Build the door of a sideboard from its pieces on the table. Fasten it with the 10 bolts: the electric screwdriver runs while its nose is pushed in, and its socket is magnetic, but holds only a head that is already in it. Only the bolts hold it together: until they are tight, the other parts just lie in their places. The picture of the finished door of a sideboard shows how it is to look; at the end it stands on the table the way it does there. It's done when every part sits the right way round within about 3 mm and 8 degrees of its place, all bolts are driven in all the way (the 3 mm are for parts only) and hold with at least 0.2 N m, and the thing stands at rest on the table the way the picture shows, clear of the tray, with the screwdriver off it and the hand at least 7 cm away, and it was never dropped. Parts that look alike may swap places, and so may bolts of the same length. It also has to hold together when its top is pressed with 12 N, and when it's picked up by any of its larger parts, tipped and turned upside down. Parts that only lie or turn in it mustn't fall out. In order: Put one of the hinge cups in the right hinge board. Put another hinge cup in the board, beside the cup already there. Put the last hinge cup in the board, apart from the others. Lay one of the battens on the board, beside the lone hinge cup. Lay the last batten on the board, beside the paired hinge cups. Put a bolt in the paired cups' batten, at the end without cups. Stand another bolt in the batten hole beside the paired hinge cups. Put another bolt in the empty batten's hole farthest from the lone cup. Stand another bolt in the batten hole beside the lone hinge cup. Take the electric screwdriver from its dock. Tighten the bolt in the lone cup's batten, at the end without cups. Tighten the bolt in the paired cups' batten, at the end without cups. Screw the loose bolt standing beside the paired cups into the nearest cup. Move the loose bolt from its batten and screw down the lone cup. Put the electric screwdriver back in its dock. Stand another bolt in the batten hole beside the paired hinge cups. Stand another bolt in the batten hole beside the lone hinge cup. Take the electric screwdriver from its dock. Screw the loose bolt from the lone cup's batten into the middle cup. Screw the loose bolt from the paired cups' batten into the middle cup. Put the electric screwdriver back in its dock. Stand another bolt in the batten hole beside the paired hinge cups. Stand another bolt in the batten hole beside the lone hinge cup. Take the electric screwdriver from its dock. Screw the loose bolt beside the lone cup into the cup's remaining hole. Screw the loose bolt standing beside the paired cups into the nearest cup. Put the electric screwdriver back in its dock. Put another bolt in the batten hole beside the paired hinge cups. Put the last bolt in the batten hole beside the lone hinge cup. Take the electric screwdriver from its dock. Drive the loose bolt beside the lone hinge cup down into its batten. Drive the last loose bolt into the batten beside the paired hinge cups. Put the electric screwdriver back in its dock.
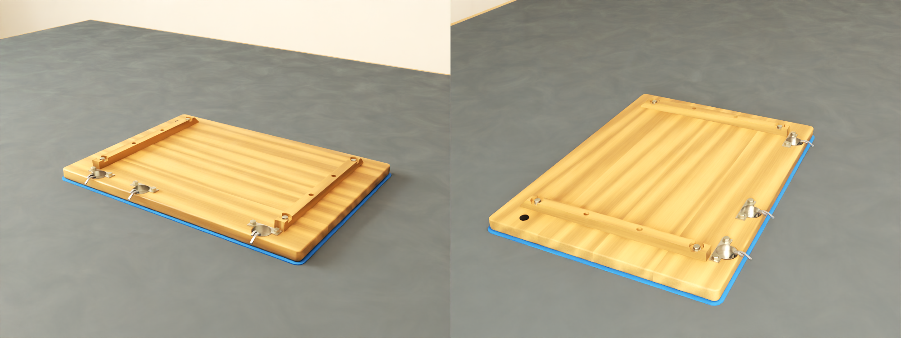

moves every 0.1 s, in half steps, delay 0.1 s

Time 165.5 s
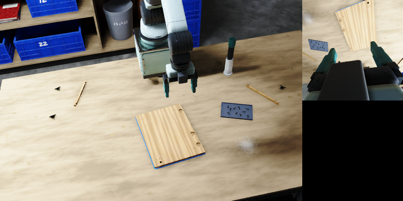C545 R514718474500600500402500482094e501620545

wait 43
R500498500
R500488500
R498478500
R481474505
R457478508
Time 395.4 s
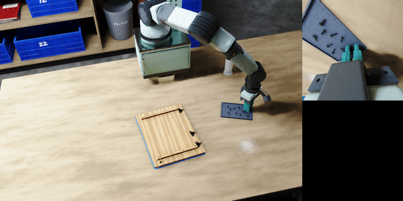C545 R598792516500600500571500570010e540675518

R500500500500500500489
hold
hold
hold
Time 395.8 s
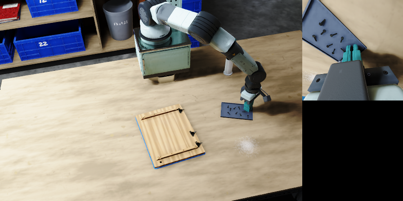C545 R598792516500600500571500570006e540676518

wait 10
R500500500500502500500
R500498500500508500500
R500496500500518500500
R500496502500538500500
R500498502500556500500
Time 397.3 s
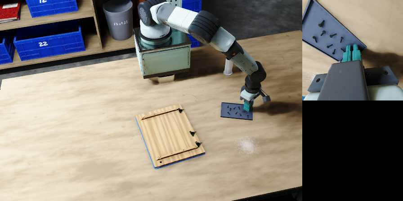C545 R598792516500600500576500565006e540675519

R500498502500564500500
R500498500500564500500
R500500500500564500500
R502498500500566500500
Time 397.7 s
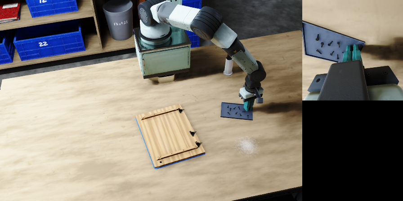C545 R598791516500600500596500528006e543672521

R502498501500564500500
R502498501500564500500
R500500502500564500500
R500500500500566500500
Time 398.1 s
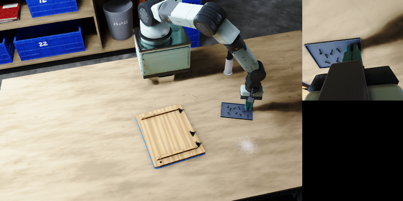C545 R598791517500600500597500475006e547669526

R500500500500564500500
R500500500500564500500
R500500500500564500500
R500500500502566500500
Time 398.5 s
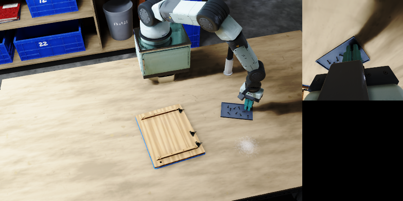C545 R598791517500600500579500438006e550668529

R500500500502564500500
R500500498500564500500
R500500498500566500500
R500500500500564500500
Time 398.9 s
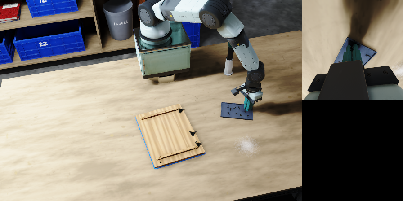C545 R598791516500600500541500409006e552666532

R500498500500562500500
R498498500500564502500
R498500499500564502500
R498502499500564500500
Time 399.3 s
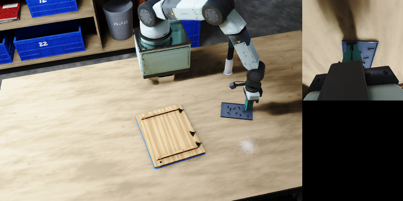C545 R598791516500600500495500400006e555665536

R500500498500564500500
R498500499500564500500
R498500499500564500500
R498500500500564500500
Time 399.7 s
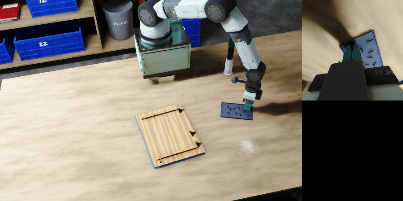C545 R598791516500600500450500413006e558665539

R498500500500564500500
R498500500500564500500
R498500499500564500500
R498500500500564500500
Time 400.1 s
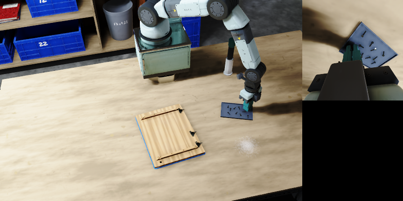C545 R597791516500600500416500445006e561664543

R496500501500564500500
R496500501500564500500
R498500500500564500500
R499502502500564500500
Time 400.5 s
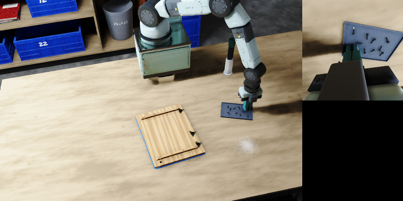C545 R597791516500600500401500490006e563664547

R499502502500564500500
R496500501500562500500
R498500500500562500500
R499500502500566500500
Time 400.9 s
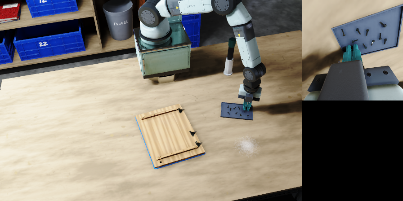C545 R596791517500600500407500536006e566665550

R499500502500564500500
R496500501500564500500
R498500500500562500500
R499500502500564500500
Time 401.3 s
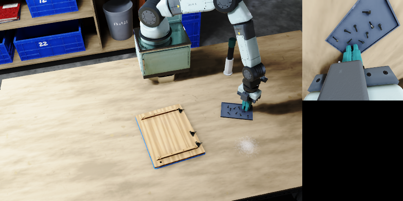C545 R596791517500600500434500575006e568665554

R499500502500564500500
R499502502500564500500
R499502502500564500500
R499502502500564500500
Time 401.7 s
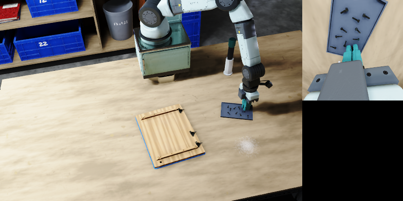C545 R596791517500600500475500597006e571667559

R499500502500564500500
R498502500500558500500
R498504500498534500500
R498504500498514500500
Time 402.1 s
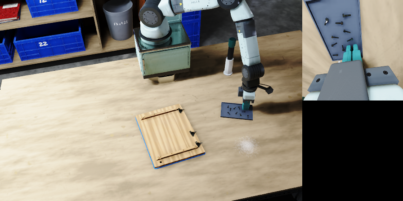C545 R595791518500600500520500598006e573668563

R500502502500504500500
R500500500500500500514
R500500500500500500504
hold
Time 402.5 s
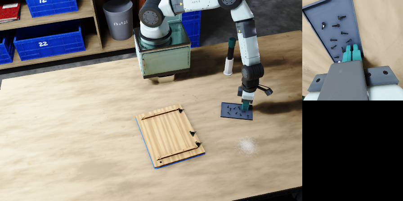C545 R595792518500600500527500596006e573669563

hold
hold
hold
hold
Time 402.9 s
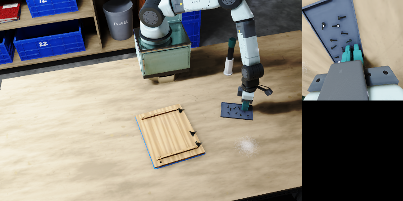C545 R595792518500600500527500596010e573669563

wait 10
R502498500
R504496499500500502500
R508496498501500506500
R510498498502498508500
R512502497502498508500
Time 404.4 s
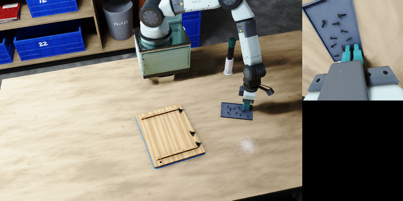C545 R596791518497600500527500596010e574670564

R509504496502500508500
R508504498
R504504501
hold
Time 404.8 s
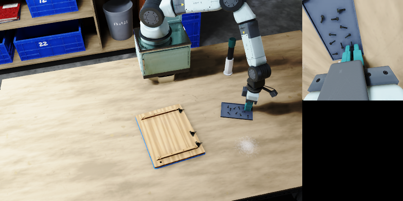C545 R598792517493600501526500597010e576674566

R502502500500500500490
hold
hold
hold
hold
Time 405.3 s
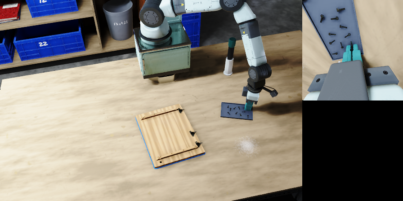C545 R598792517493600502526500597006e576674566

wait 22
R500492500
R498478499
R488464493
R473458482
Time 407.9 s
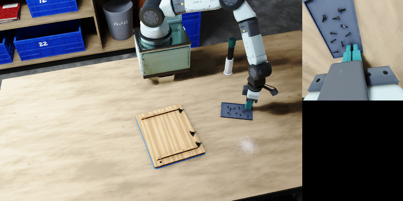C545 R598789517493600501526500597006e575672566

R453460466500500498500
R434466454500500492500
R422472446498500484500
R422476446495500477500
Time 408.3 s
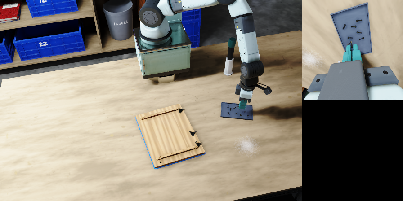C545 R587781509498600501526500597006e570663561

R419478445491500471500
R421482445493500469500
R424484446493498471500e368456393
R424488448493498471500e362472401
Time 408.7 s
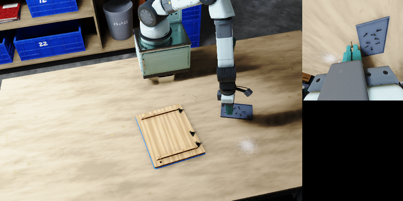C545 R570777498518598496526499597006e551650542

R428492455493498471500e354486411
R425492454493500471500
R422490448493500469500e344508432
R420492447492498465500e363518450
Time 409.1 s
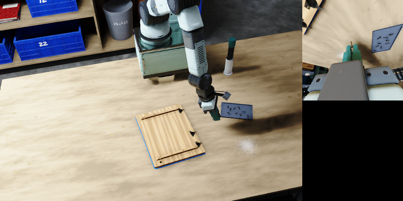C545 R555775488539592491526499597006e520646523

R418494447489498463500
R418496447490500465500
R416496448490500465500
R420498449491498463500
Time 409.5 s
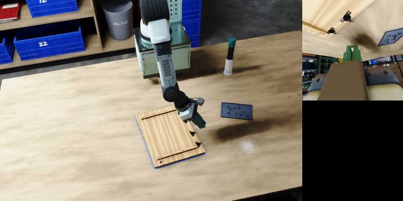C545 R538773477560578485525499597006e494650514

R418500447491498463500
R417502445491500463500
R417504445489500463500
R413508446489500463500
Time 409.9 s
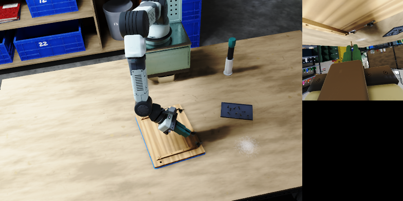C545 R520773466579559481524499597006e474662510

R413512446492500465500
R418514449492500467500
R432514454493502471500
R437518459495502477500
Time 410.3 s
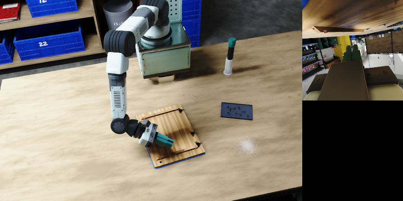C545 R503776455591536478524500597006e459681508

R451522468497502486500
R466522477
R478520485500500498500
R490516492
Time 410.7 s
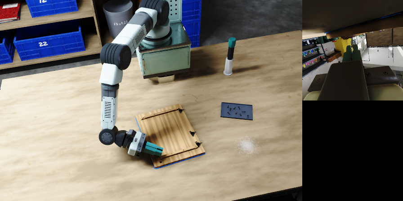C545 R493780449593528477524499597006e452697509

R497510497
hold
hold
hold
hold
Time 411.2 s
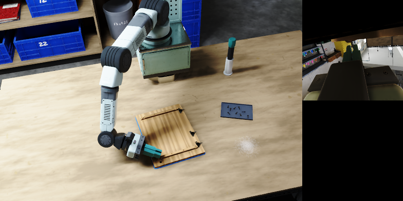C545 R493782448593528477524499597006e452701510

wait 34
R500502500
hold
R500504500
R500504498
R500506500
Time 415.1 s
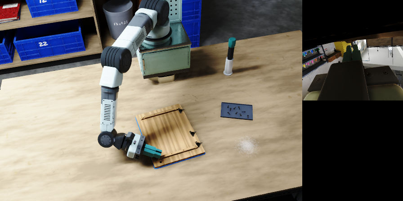C545 R493782448593528477524499597006e452701510

R500506500
hold
hold
R500502500
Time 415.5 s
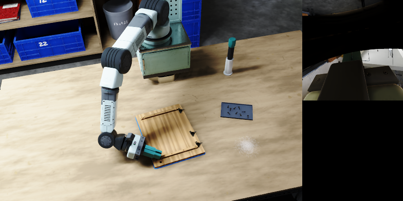C545 R492783448593528477524499597006e452703510

hold
R500502500
R500502500
R500504500
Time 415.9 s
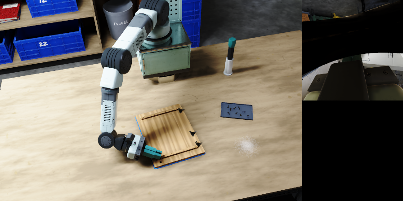C545 R492783448593528477524499597006e452703510

hold
R500504500
hold
R500502500
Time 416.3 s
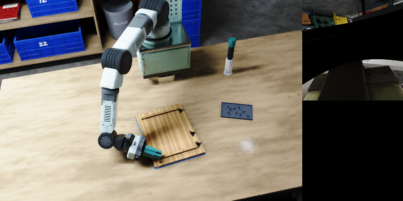C545 R492784448593527477524499597006e452704510

hold
hold
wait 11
Re463506519
hold
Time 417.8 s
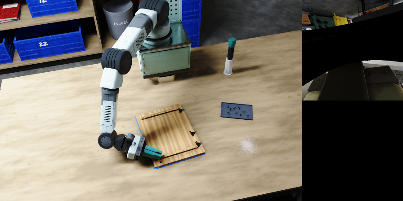C545 R492784448593527477524499597006e452704510

R500504500
hold
R502502500
hold
hold
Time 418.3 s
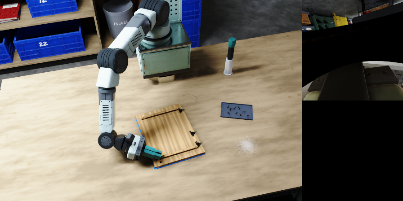C545 R492784448593527477524499597006e448705512

hold
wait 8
R502500501
hold
R502500500498500500515
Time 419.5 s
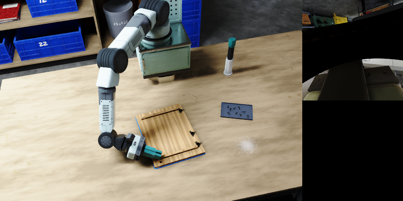C545 R492784448593528477524500597006e448704512

R502500500500500500512
R500500500500500500500
R500500500
hold
